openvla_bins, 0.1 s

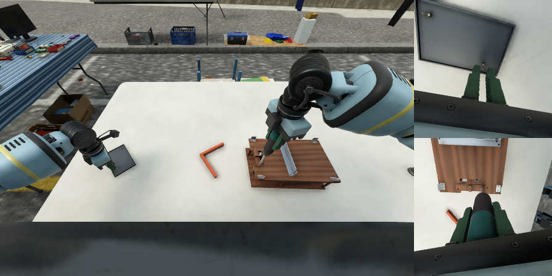R 205 9 458, 2 62 79, 23 76 -60, 33. L -403 118 627, 0 62 78, 65 60 -47, 11. Base. Camera 605, 0 -62 -78

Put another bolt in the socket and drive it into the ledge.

128 129 128 128 128 128 0 128 128 128 128 128 128 28 128 128 128
